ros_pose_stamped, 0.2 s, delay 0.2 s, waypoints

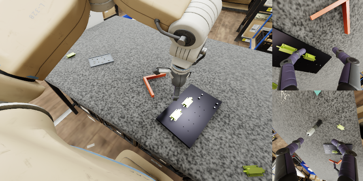R 393 -370 311, 34 1 -94, -82 50 -29, 80, tips 0 -49 146, 0 48 146. L 455 73 83, 28 -1 -96, 87 43 25, 77, tips 0 51 146, 0 -43 147. Base. Head 33 51. Camera 102 39 459, 53 34 -78, 54 -84 0
right_pose: {position: {x: 0.3930, y: -0.3704, z: 0.3112}, orientation: {x: -0.494, y: 0.852, z: -0.084, w: 0.152}}
right_gripper: {position: 0.0804}
right_thumb: {thumb_x: 0.0000, thumb_y: -0.0486, thumb_z: 0.1459}
right_index: {index_x: 0.0000, index_y: 0.0484, index_z: 0.1463}
left_pose: {position: {x: 0.4551, y: 0.0727, z: 0.0832}, orientation: {x: 0.531, y: 0.836, z: 0.073, w: 0.121}}
left_gripper: {position: 0.0767}
left_thumb: {thumb_x: 0.0000, thumb_y: 0.0507, thumb_z: 0.1462}
left_index: {index_x: 0.0000, index_y: -0.0426, index_z: 0.1466}
base: {forward: 0.0000, left: 0.0000, turn_left: 0.000}
head: {pan: 0.569, tilt: 0.891}

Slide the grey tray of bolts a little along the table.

right_pose: {position: {x: 0.3931, y: -0.3706, z: 0.3112}, orientation: {x: -0.494, y: 0.852, z: -0.084, w: 0.152}}
right_gripper: {position: 0.0813}
right_thumb: {thumb_x: 0.0000, thumb_y: -0.0494, thumb_z: 0.1460}
right_index: {index_x: 0.0000, index_y: 0.0489, index_z: 0.1464}
left_pose: {position: {x: 0.4450, y: 0.1256, z: 0.0832}, orientation: {x: 0.774, y: 0.623, z: 0.098, w: 0.058}}
left_gripper: {position: 0.0512}
left_thumb: {thumb_x: 0.0000, thumb_y: 0.0375, thumb_z: 0.1462}
left_index: {index_x: 0.0000, index_y: -0.0306, index_z: 0.1466}
head: {pan: 0.567, tilt: 0.891}
